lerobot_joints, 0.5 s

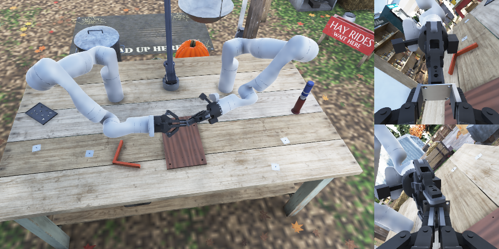R joints -23 64 -40 113 -73 48 118, 442 4 935, -6 99 -15, 71 -6 -70, 4. L joints -23 60 -29 135 -109 59 64, 436 45 934, 30 -94 -16, -70 -10 -70, 36. Camera 1171 -114 1844, -61 12 -78, 15 99 3
{"right_j1.pos": -23.0, "right_j2.pos": 64.4, "right_j3.pos": -40.3, "right_j4.pos": 113.4, "right_j5.pos": -72.9, "right_j6.pos": 47.9, "right_j7.pos": 117.6, "right_grip.pos": 5, "left_j1.pos": -23.4, "left_j2.pos": 59.8, "left_j3.pos": -29.4, "left_j4.pos": 135.4, "left_j5.pos": -109.0, "left_j6.pos": 59.1, "left_j7.pos": 63.9, "left_grip.pos": 42}

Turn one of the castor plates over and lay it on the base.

{"right_j1.pos": -23.0, "right_j2.pos": 64.4, "right_j3.pos": -40.4, "right_j4.pos": 113.4, "right_j5.pos": -72.8, "right_j6.pos": 47.9, "right_j7.pos": 117.6, "right_grip.pos": 0, "left_j1.pos": -23.4, "left_j2.pos": 59.8, "left_j3.pos": -29.4, "left_j4.pos": 135.4, "left_j5.pos": -109.0, "left_j6.pos": 59.1, "left_j7.pos": 63.9, "left_grip.pos": 61}
